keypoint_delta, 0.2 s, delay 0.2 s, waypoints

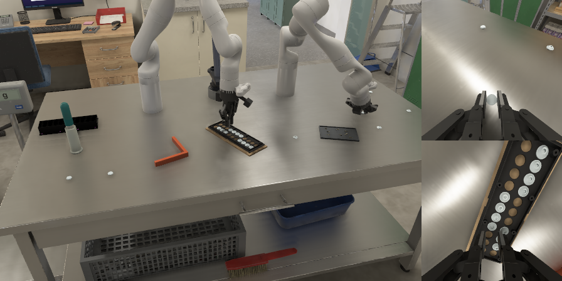R 59 720 1271, 0 100 0, -50 0 -87, 22. L 653 753 1398, 42 70 58, 81 0 -59, 19. Camera 778, -1 54 84, 100 2 0

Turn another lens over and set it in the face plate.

R501500500500501499499500500 L502499500493503503501503496
